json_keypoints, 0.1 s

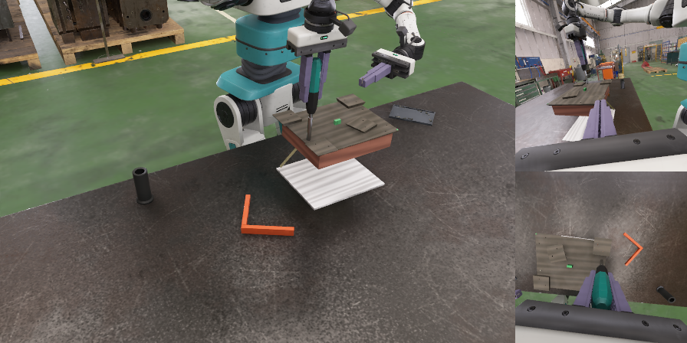R 472 -316 311, -7 2 -100, -28 -96 0, 27. L 399 11 214, 0 -99 -14, -100 0 0, 2. Base. Camera 1111 -1067 802, -60 54 -59, 67 74 0
{"right": {"points": [480.8, -318.8, 430.4, 478.9, -293.9, 310.7, 465.9, -338.8, 310.7]}, "left": {"points": [399.6, 130.3, 230.3, 388.4, 11.4, 214.1, 410.1, 11.3, 214.0]}, "base": [0.0, 0.0, 0.000]}

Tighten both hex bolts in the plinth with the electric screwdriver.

{"right": {"points": [480.2, -319.1, 428.4, 474.1, -307.3, 308.7, 469.4, -326.7, 308.7]}, "left": {"points": [399.6, 130.3, 230.1, 389.2, 11.4, 213.9, 409.3, 11.4, 213.8]}}
